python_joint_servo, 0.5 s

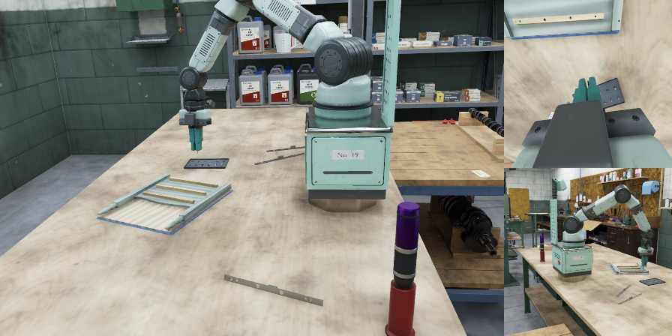R joints 37 53 20 100 -18 32 -86, 463 -201 858, 2 10 -99, 98 -22 0, 6. Camera 81 1213 1284, 13 -93 -33, -99 -12 -5
arm.servo_j([0.649, 0.916, 0.344, 1.744, -0.318, 0.559, -1.509])
arm.gripper.move(0.006)

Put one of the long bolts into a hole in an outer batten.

arm.servo_j([-0.040, 0.929, -0.078, 1.737, -0.455, 0.628, -0.892])
arm.gripper.move(0.004)
